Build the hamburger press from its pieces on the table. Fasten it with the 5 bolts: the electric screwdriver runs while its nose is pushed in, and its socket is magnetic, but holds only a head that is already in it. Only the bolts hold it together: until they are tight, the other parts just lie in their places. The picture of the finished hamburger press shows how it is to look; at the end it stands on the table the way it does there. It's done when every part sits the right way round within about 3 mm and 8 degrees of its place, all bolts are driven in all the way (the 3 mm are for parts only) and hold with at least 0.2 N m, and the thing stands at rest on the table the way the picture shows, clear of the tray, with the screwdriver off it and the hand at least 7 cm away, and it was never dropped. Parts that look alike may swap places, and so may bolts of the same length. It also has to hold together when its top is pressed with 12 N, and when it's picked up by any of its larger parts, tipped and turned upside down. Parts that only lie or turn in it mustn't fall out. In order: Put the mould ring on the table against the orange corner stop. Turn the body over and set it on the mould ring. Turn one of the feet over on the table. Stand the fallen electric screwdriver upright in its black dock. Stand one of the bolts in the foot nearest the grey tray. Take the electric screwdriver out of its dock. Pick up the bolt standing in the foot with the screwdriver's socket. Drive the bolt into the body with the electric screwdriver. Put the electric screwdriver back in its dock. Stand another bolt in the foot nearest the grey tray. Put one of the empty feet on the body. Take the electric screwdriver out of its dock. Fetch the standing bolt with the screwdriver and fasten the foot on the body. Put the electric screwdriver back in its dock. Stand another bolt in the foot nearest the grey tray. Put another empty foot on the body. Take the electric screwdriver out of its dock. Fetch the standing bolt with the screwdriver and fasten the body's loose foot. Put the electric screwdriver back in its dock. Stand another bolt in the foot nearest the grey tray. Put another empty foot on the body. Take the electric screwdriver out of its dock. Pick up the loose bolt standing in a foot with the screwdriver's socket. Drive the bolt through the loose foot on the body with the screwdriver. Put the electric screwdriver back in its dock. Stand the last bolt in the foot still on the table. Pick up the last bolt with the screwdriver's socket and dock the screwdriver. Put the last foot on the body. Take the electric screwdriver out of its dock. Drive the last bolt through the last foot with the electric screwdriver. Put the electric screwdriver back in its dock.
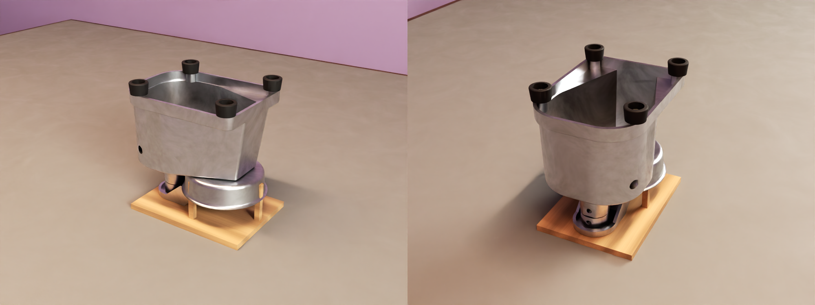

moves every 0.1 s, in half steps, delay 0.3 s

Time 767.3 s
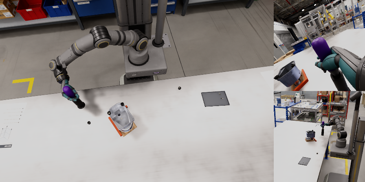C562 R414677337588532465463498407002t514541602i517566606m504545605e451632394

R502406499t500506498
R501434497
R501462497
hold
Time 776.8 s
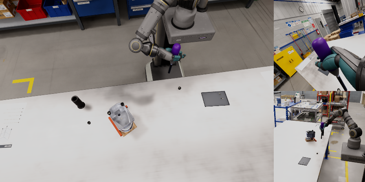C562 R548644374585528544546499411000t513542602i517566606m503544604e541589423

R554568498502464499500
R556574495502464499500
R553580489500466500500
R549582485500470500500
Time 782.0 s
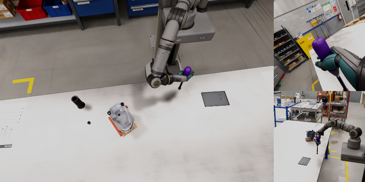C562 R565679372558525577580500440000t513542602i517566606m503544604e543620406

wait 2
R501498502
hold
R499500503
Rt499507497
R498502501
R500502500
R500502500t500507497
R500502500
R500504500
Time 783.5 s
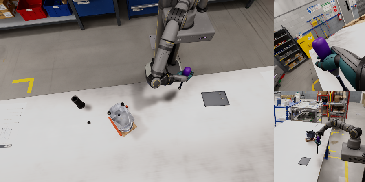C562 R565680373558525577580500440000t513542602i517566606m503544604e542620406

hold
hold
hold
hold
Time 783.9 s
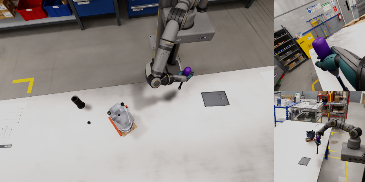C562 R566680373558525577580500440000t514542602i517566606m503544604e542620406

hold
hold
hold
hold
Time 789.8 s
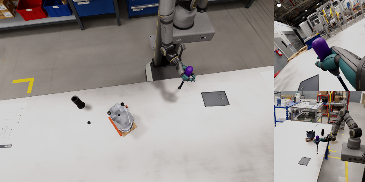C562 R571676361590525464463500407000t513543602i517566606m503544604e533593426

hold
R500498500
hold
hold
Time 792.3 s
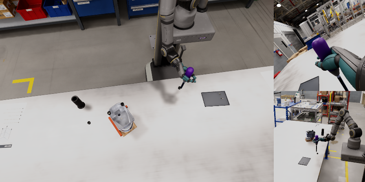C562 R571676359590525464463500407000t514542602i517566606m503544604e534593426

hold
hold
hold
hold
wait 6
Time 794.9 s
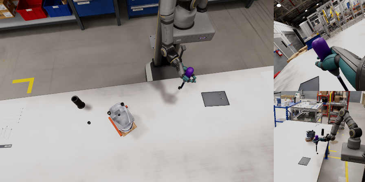C562 R571676359590525464463500407000t514543602i517566606m503544604e534593426

hold
hold
hold
hold
hold
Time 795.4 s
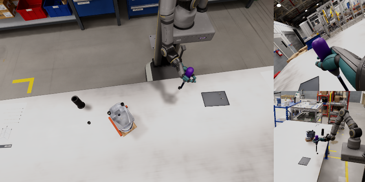C562 R571676359590525464463500407000t513543602i517566606m503544604e534593426

hold
hold
hold
hold
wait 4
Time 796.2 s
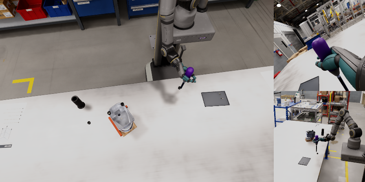C562 R571676359590525464463500407000t513543602i517566606m503544604e534593426

hold
R499492498
R497476499t500507497
R494452501500498500500
R487428505500494500500
R477410508500488500500
R468400508498484501500
R460396510499480498500
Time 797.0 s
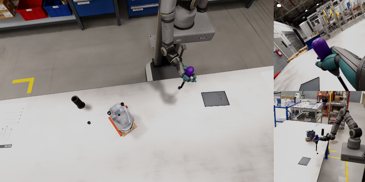C562 R571673359590525465463500407000t513543602i517566606m503544604e535591427

R457396512499478498500
R457398512499476498500
R459404513499478498500
R463416511499480498500
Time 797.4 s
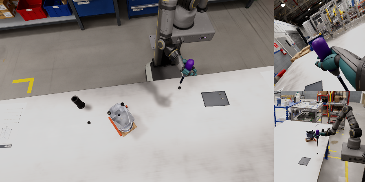C562 R567658360592524471470499405000t513543602i517566606m503544604e540581435

R466432509500486500500
R474448507500490500500
R484468504
hold
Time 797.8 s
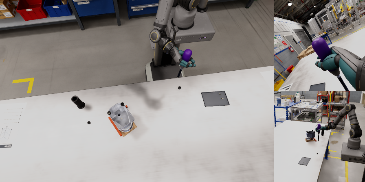C562 R560643363596523482482499402000t513543602i517566606m503544604e545575442

R497494499
hold
hold
hold
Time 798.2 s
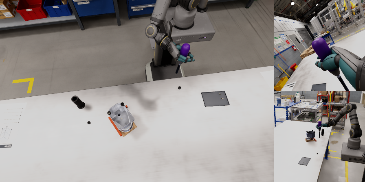C562 R557637364596523486486499401000t513543602i517566606m503544604e546574444

B500499500
B503493500
B507484500
B512473500
B516463499
B521453499
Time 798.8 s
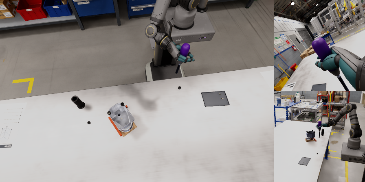C562 R557636364596523486486499401000t513543602i517566606m503544604e545574443

B524445499
B526439500
B528436500
B529433499
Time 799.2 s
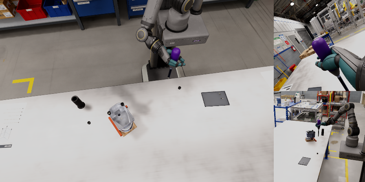C562 R544636356596523486486499401000t513543602i517566606m503544604e532574436

B530433499
B529434499
B527438500
B525442499
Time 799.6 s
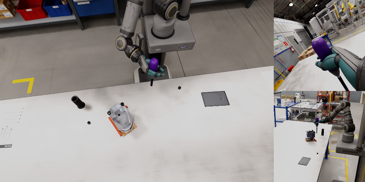C562 R519636343596523486486499401000t513543602i517566606m503544604e508574423

B522449499
B518458499
B514468500
B510478500
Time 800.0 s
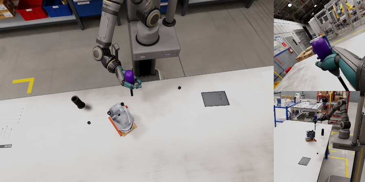C562 R495636330596523486486499401000t513543602i517566606m503544604e484574410

B505489500
hold
hold
hold
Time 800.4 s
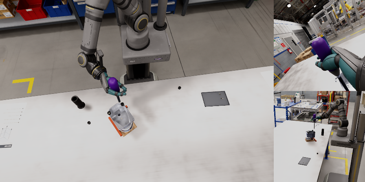C562 R481637323596523486485499401000t513543602i517566606m503544604e471574403

hold
hold
hold
hold
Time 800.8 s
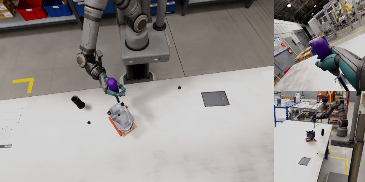C562 R481636323596523486485499401000t513543602i517566606m503544604e470574403

hold
hold
hold
hold
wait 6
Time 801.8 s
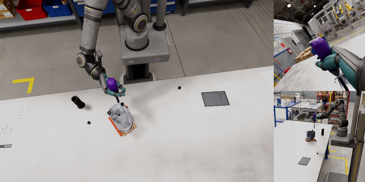C562 R481636323596523486485499401000t513543602i517566606m503544604e470574403

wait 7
Rt501506498
R504492498
R508480498500498500500t501506497
R514488497500496500500
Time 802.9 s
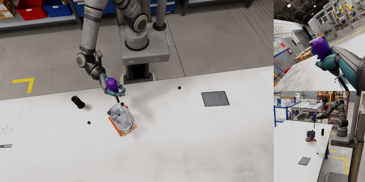C562 R481636323596523486485499401000t513543602i517566606m503544604e470574403

R520512496500494500500t500507497
R519536497
R514544497
R506534499
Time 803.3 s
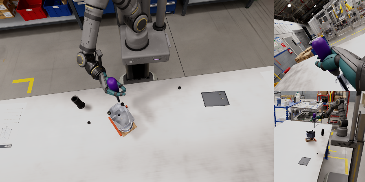C562 R482635323596523486486499401000t514543601i517566606m503544604e471573403

hold
hold
R500500500
hold
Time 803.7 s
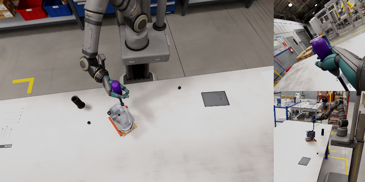C562 R484640322597522488488499401000t514543602i517566606m503544604e469576401

hold
hold
hold
hold
hold
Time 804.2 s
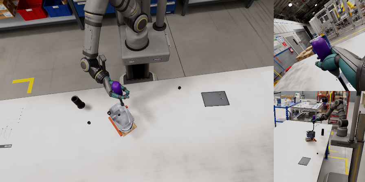C562 R484642322597522488488499401000t514543602i517566606m503544604e468576400

hold
hold
hold
hold
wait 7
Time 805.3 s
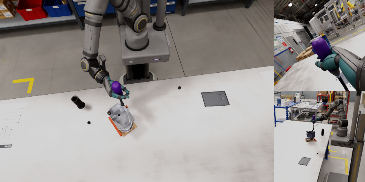C562 R484641322597522488488499401000t514543602i517566606m503544604e468576400

Rt499506497
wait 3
Rt500506498
hold
hold
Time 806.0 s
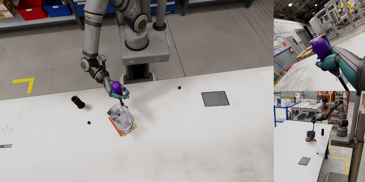C562 R484641322597522488488499401000t513543601i517566606m503544604e468576400

hold
hold
hold
hold
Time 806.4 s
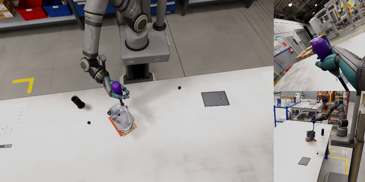C562 R484641322597522488488499401000t513543602i517566606m503544604e468576400

hold
hold
hold
hold
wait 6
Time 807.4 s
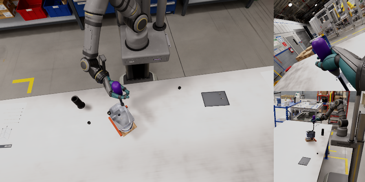C562 R484641322597522488488499401000t513543602i517566606m503544604e468576400

hold
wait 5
R499500503
R498504505
R498506508
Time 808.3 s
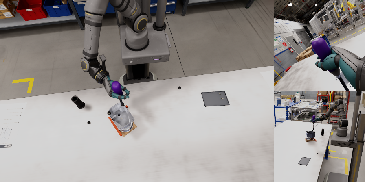C562 R484641322597522488488499401000t513543602i517566606m503544604e468576400

R497510511498500501500
R496510514
R496512514
R497512511
R497514506
